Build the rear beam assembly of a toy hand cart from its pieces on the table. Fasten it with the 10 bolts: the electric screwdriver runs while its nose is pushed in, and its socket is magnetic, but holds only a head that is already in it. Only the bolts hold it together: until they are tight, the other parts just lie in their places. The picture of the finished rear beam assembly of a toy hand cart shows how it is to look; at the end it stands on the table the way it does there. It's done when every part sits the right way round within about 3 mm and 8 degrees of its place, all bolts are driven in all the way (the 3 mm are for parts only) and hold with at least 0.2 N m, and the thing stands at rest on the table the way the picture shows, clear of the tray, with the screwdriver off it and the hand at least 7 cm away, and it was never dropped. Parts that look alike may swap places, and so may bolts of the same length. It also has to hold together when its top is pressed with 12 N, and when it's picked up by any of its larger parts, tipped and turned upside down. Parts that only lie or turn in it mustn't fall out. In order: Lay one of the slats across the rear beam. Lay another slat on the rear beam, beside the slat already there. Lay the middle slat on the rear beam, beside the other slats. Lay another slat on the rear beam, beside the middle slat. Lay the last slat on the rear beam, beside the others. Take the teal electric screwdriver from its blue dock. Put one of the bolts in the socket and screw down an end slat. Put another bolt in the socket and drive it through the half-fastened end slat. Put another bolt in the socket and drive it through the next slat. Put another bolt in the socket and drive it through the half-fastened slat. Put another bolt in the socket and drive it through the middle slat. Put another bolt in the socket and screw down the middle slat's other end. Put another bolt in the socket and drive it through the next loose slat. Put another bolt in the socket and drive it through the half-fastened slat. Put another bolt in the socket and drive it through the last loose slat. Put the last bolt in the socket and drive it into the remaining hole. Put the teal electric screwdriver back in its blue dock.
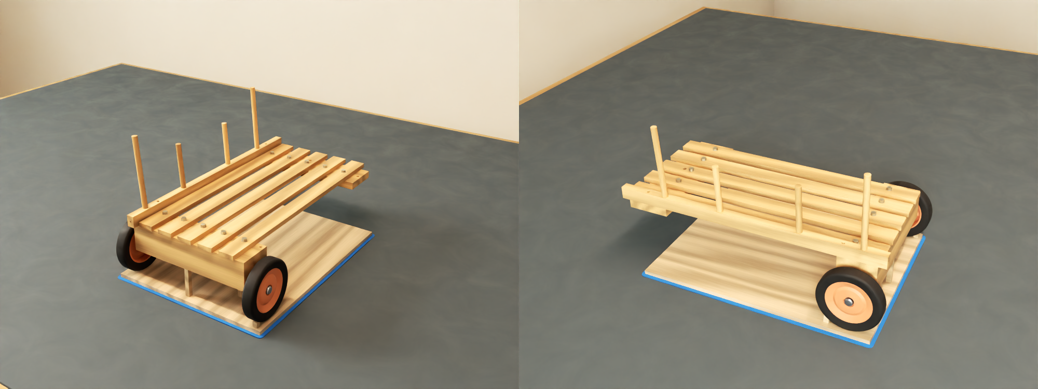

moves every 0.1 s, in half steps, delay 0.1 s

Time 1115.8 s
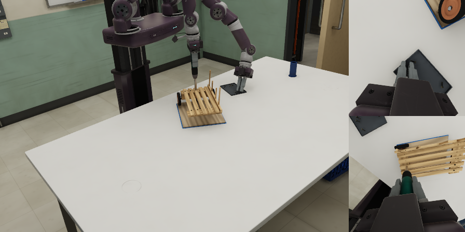C528 R516642650501600500510500401030e497517651 L578695677472586458416500555009e554589714

hold
R500500502 L500498500500500500497
R498494501 L500498500
R497486503
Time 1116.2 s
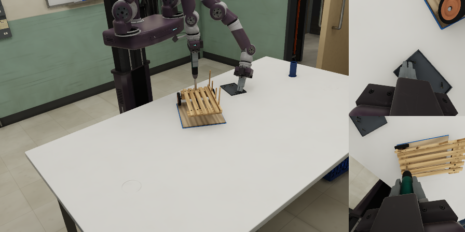C528 R516642650501600501510501401030e495517652 L578695677472587458416500555002e554589713

R498476501
R500464502 L498498500500500500506
R500458500
R498462500
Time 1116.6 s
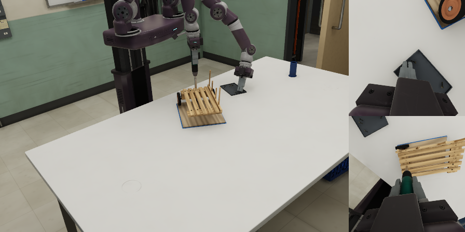C528 R516637650502600501510501401031e492514652 L578695677472586458416500555002e554589713

R498472500
R498482500
hold
hold
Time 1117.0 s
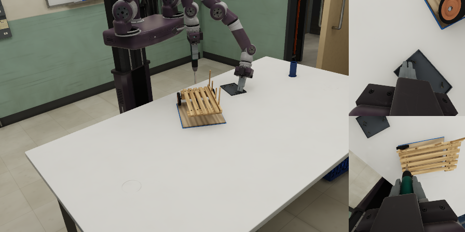C528 R516632650502600501510501401031e488510652 L578695677472586458416500555002e555589713

hold
hold
hold
hold
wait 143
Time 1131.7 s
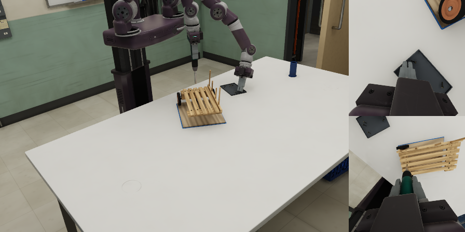C528 R516631650502600501510501401031e488510652 L578695677472586458416500555002e555589713

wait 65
L496496501
L496490501
L496482499502498500500
L492474498503492503500
L486470499508480508500
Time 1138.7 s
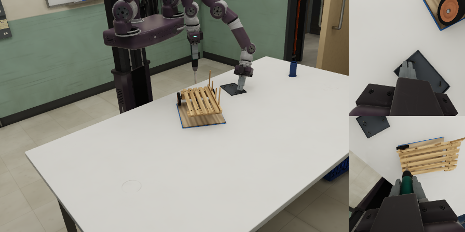C528 R516632650501600501510501401031e488510652 L578692677473587459416499554002e554587713

L478466499513468513500
L469466499519456517500
L464470497524448520500
L460474497525442523500
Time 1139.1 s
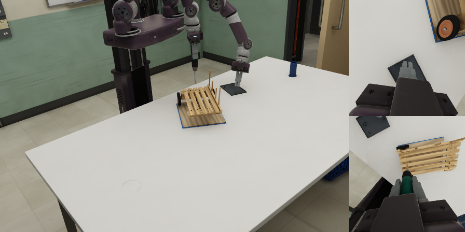C528 R516632650501600501510501401031e488510652 L573686677475589461405486529002e553577712

L457474498525438523500
L455472500525436523500
L453472497525434523500
L454472495525434523500
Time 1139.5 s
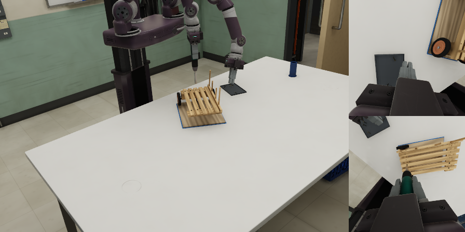C528 R516632650501600501510501401031e488510652 L564681676477591466407469480002e550567708

L456472496524438520500
R496496501500498498500 L459472499523438518500
R493494502503498495500 L459472500523436518500
R486490505509496488500 L459472500523434516500
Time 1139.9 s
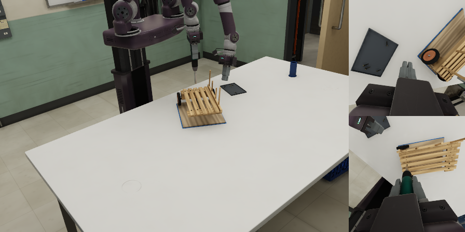C528 R516631650502600501511501401031e488510652 L556675676479594472432466435002e547557704

R483484504515494481500 L459472500521436513500
R475482500518492476500 L459474500521436513500
R471480501520490470500 L457472498521434513500
R468476505520488466500 L457472498520434511500
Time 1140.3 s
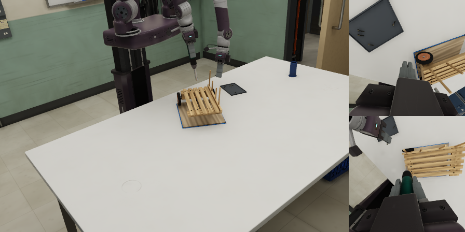C528 R512629651517598513516510402031e479508649 L548670676482596478474474407002e543549700

R470476507523488464500e399520494 L455470498520432511500
R473478510523488464500e432514490 L455472498520432511500
R477480509520490466500e465504483 L460474497519434509500
R484480506516492469500e485502478 L464478496517438508500
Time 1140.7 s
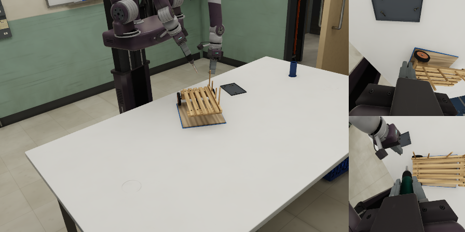C528 R507624653539587531528520406031e458512648 L538664675485597483524487404002e538541695

R489490510512494476500e499508479 L468482496515444508500
R497500512508496483500 L474486498513456505500
R503510513e517516488 L481488502508470502500
R505512512501498496500 L489492504504484501500
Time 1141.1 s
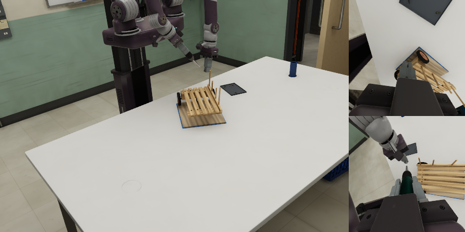C528 R505623654551576539535523409031e457513644 L532661674486598488558499419002e534535689

R506508510
R503504505e514504495
hold
R498498501
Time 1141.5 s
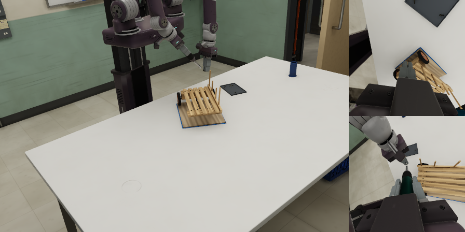C528 R507626656551576540536523410031e460515642 L532660675486598489562500421002e533534688

hold
hold
hold
hold
hold
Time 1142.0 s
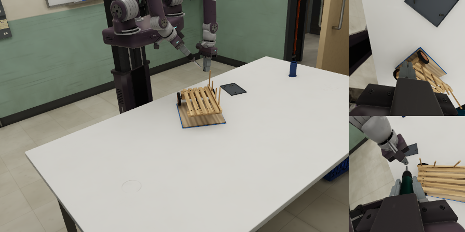C528 R507626656551576540536523410031e461515642 L532660675486598489562500421002e533534688

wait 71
L496498499
L492496500
L490494500501502502500
L490494498
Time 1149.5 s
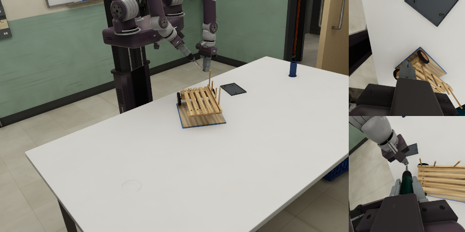C528 R507626656551576540536523410031e461515642 L531660674486598489562499421002e532534688

L493494496501502502500
L492492498
L494490499
L494490499
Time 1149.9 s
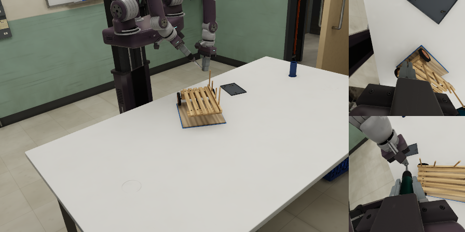C528 R507626656551576540536523410031e461515642 L530659674485598490560501420002e533533686

L494490499
L493490496
L492492498
L494494501
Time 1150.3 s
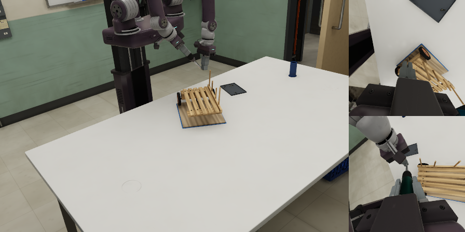C528 R507626656551576540536523410031e461515642 L529657673485598490560501420002e531531686

L496496501
L498496501
L498496500
L498496500
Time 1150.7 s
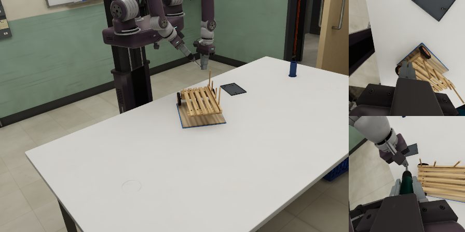C528 R507626656551576540536523410031e461515642 L528656673485598490560501420002e531530686

L500498502
hold
hold
hold
L498498501
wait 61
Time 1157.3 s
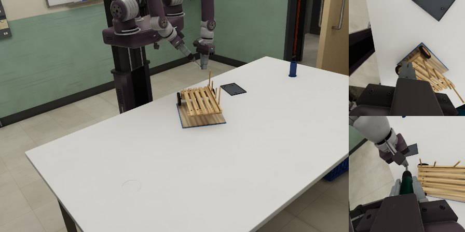C528 R507626656552576540536523410031e460515642 L528656672485598490560501420002e531530686

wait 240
L498500501500500500514
L498500501500500500508
hold
L500500502500500500496
hold
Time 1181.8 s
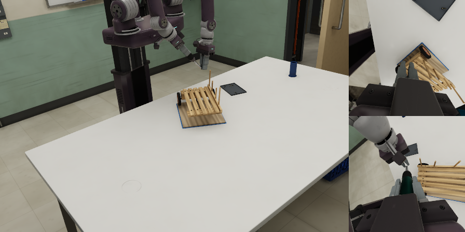C528 R507626656551576540536523410031e461515642 L528656672485598490560501420010e531530686

hold
hold
R496494501
R494490499e503492495
R494486492 L498498501500500498503
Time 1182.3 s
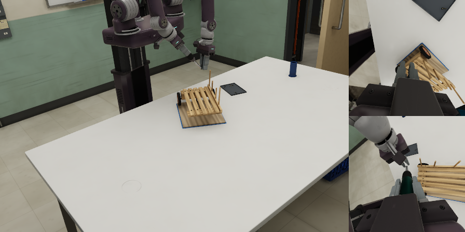C528 R507626656551576540536523410031e460515642 L528656673484598490560502420012e531531686

R494484484498500501500 L500498502500502498500
R495486470495500505500e506478483 L503500503499506498496
R500488455491500510500 L510504502495512497500
R509498438488500516500 L523512499490526491500
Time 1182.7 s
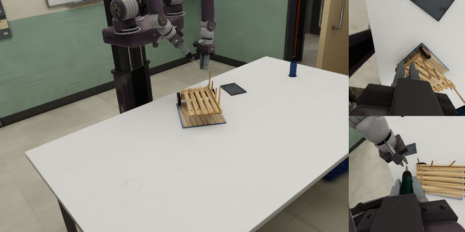C528 R505623652550578538536522409031e461512640 L528656673485598490559501419015e531531686

R518506424485500519500 L535518500487540487509
R525510413482500523500 L549522503482552481500
R529512406480502524500 L557526503480562479500
R531514405478502524500 L559528504481564475500
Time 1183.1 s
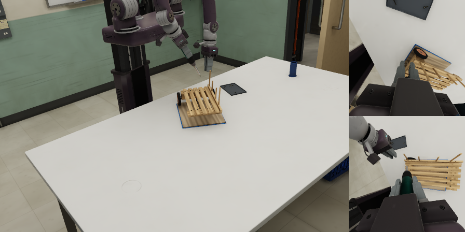C528 R509624637538587531533518407031e467509633 L535660672490598484535489407014e531535692

R530514408480500522500 L557530503482562473500
R528512410480500522500 L557534503482564471500
R528510410480502522500 L557536503485564470500e499558541
R528508408478502524500e536528478 L559538504486566466500
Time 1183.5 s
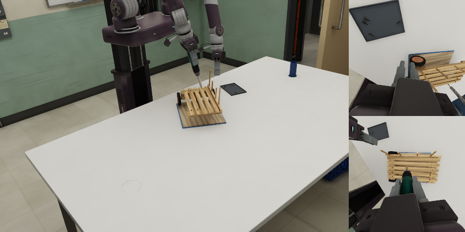C528 R514628617521596518531511405031e477510625 L548667673498597474486474404014e530546703

R528510410478500522500 L559540502486564464500
R520512427481500518500 L555542503488562462500
R515508446487500511500 L557538501491560461500
R507514471492500506500 L555542503491558461500
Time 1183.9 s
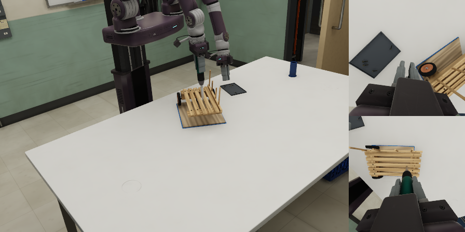C528 R520631599505600504529503404031e484516621 L560676673507593464438476425014e533558708

R503514486495500503500 L555542503493556461500e518564519
R503508497e509514496 L546538505494546466500e517556514
R500502500 L534534504496534472500
L520524503498520483500e509534504
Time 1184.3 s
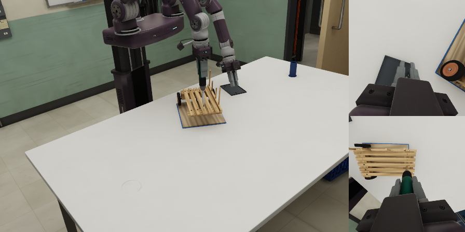C528 R521634594502600501529500404031e486521619 L570684673513589456412490454014e537571712

L505522503500510492500
L502510500
L500504500e507506496
L500502500
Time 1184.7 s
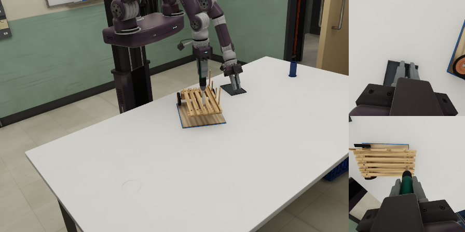C528 R521634594502600500529500404031e487521619 L574690674516587453406499467014e538577713

hold
hold
hold
hold
hold
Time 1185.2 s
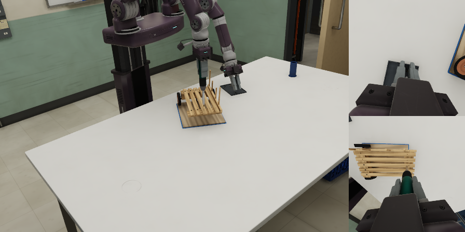C528 R521634594502600500529500404031e487521619 L574690674516587453406500467014e539577712

hold
hold
hold
hold
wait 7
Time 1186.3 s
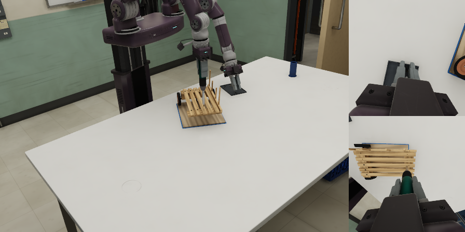C528 R521634594502600500529500404031e487521619 L574690674516587453406499467014e539577712

hold
hold
hold
hold
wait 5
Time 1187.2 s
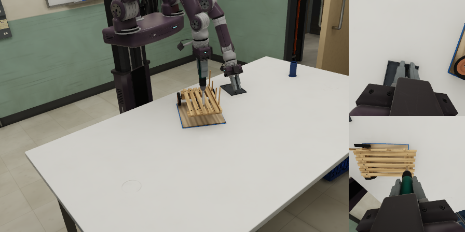C528 R521634594502600500529500404031e487521619 L574690674516587453406499467014e539577712

hold
hold
hold
hold
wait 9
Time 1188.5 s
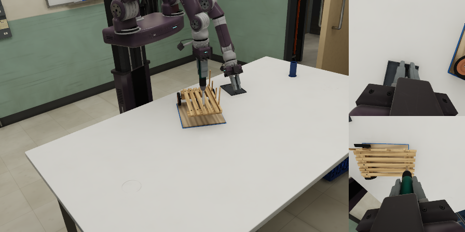C528 R521634594502600500529500404031e487521619 L574690674516587453406499467014e539577712

hold
hold
hold
hold
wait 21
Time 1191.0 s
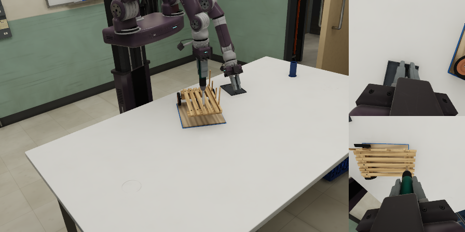C528 R521634594502600500529500404031e487521619 L574690674516587453406499467014e539577712

hold
hold
hold
hold
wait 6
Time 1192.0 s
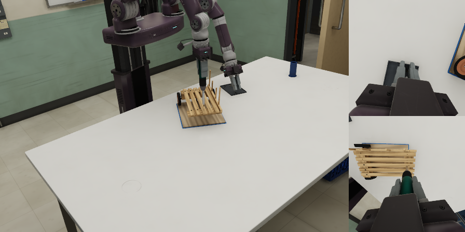C528 R521634594502600500529500404031e487521619 L574690674516587453406499467014e539577712

hold
hold
hold
hold
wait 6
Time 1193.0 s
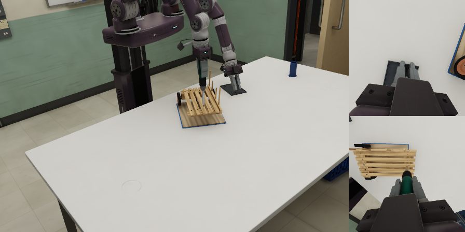C528 R521634594502600500529500404031e487521619 L574690674516587453406499467014e539577712

hold
hold
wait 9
L498498500498500500503
L499502498499496498500
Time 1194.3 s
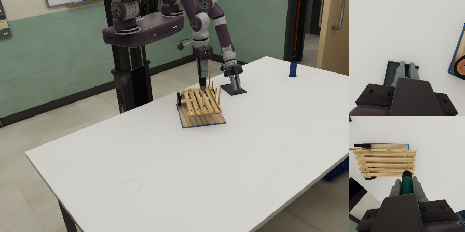C528 R521634594502600500529500404031e487521619 L574690674516587453406499467014e539577712

L497506497500492498496e496506493
L497506497500490500500
L499504498500492500500
L500506498
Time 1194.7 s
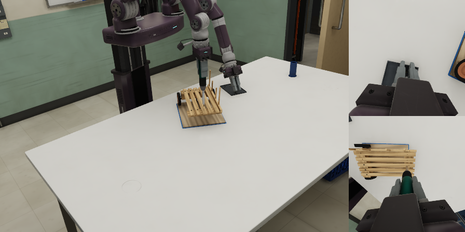C528 R521634594502600500529500404031e487521619 L574692673519587454407500463013e538578712

L498508500
L498508501
L498504501
L500502502
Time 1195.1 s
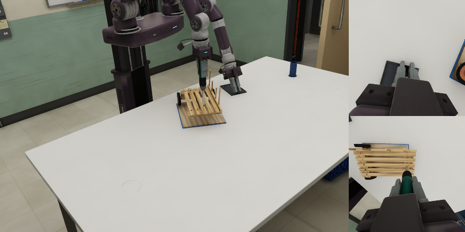C528 R521634594502600500529500404031e487521619 L574694672519587454408500461013e538580711

L498502501
L498502500
L498502500
hold
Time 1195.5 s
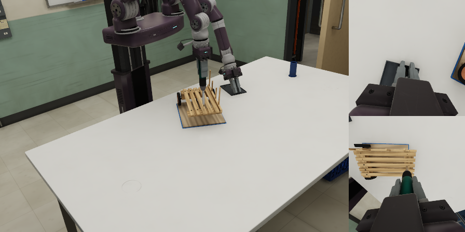C528 R521634594502600500529500404031e487521619 L574694672519587454408500461013e538581711

L498500501
L498502501
hold
L498498501
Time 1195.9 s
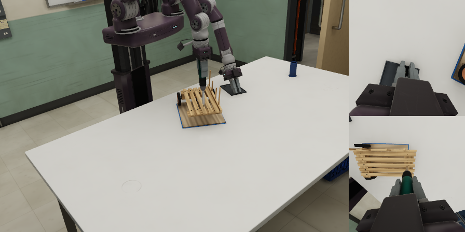C528 R521634594502600500529500404031e487521619 L574695672520587454408500461013e538581711

hold
hold
L500498500
hold
